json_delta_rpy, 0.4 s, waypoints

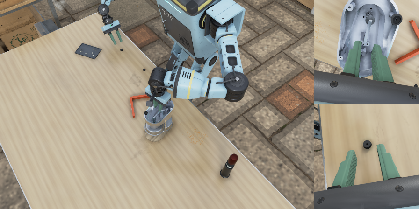R 274 -343 52, 0 67 -74, 100 -1 0, 34. L 435 307 223, 0 1 -100, 25 -97 -1, 18. Base. Camera 878 887 1327, -33 -44 -83, -80 60 0

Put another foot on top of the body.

{"right": {"position": {"x": -0.2, "y": 33.9, "z": -36.0}}, "base": {"forward": 0.0, "left": 0.1, "turn_left": 0.0}}
